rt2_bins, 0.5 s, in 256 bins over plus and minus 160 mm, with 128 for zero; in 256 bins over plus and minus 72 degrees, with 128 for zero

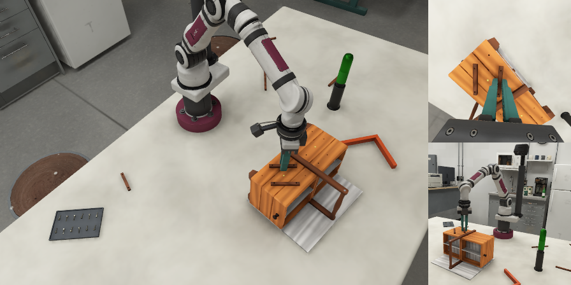R 422 -107 167, -1 0 -100, -61 79 0, 9. Camera 645 -603 921, -44 45 -78, 77 64 -6

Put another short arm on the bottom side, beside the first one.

0 128 128 127 128 128 128 179
